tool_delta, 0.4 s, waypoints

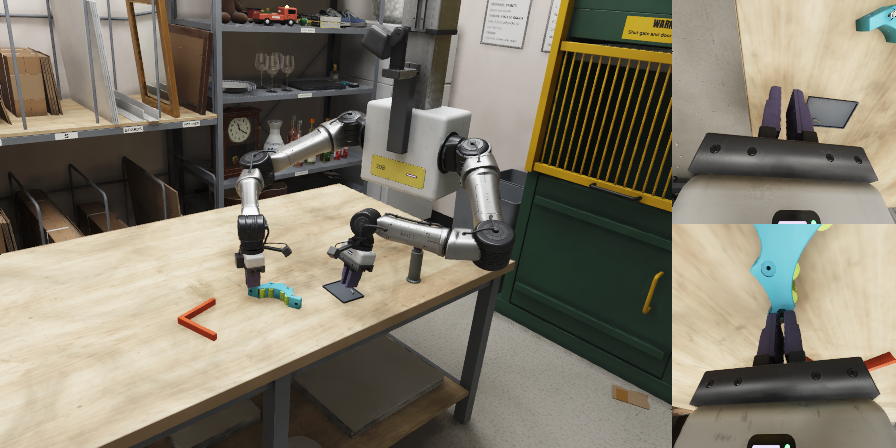R -189 782 1372, 3 100 1, 35 0 -94, 6. L 88 717 1291, -18 98 -12, -55 0 83, 11. Base. Camera 834, 3 39 92, 100 -7 0

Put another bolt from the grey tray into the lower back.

R500500502500500500494 B500499500
